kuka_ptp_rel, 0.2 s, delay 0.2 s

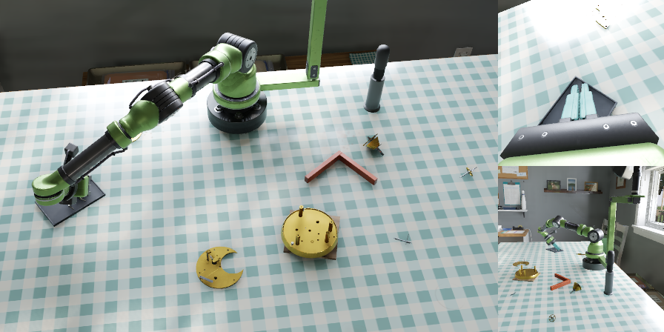R joints 35 73 -38 50 -33 116 -87, 226 -417 784, -68 14 -72, 20 98 0, 6. Camera 1229 -98 1974, -64 7 -76, 11 99 0

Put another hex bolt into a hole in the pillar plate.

PTP_REL {A1 -4.39, A2 -3.62, A3 -1.15, A4 3.47, A5 1.03, A6 -0.51, A7 5.87}
GRIP(0.0)
